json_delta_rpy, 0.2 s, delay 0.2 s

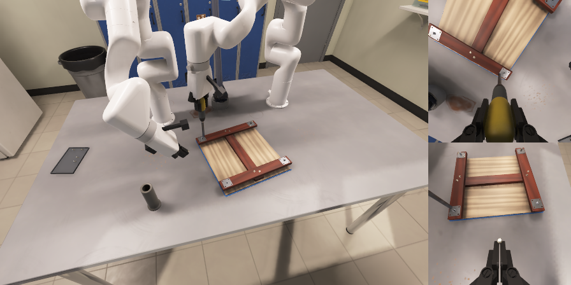R 441 -254 131, -6 58 -82, 100 9 0, 2. L 278 -146 216, 0 -1 -100, 67 -74 0, 34. Camera 940 -231 658, -69 14 -71, 22 98 -2

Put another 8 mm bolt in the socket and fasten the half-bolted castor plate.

{"right": {"grip": 0.00}, "left": {"grip": 0.00}}
